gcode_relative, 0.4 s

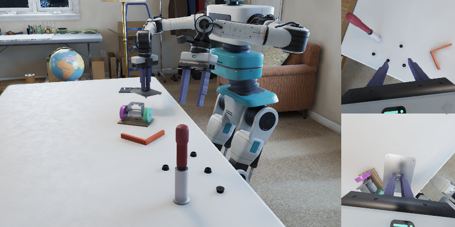R 475 -129 116, 0 1 -100, -96 -29 0, 17. L 502 438 222, 27 19 -95, 35 -93 -9, 71. Base. Camera 981 1400 572, -36 -87 -34, -92 39 0

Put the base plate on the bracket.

T1 G91 G1 X17.7 Y47.5 Z13.6 A-0.1 B-0.2 C25.1 S0.3
T2 G91 G1 X38.7 Y82.3 Z-16.4 A1.2 B-7.4 C6.2 S63.8
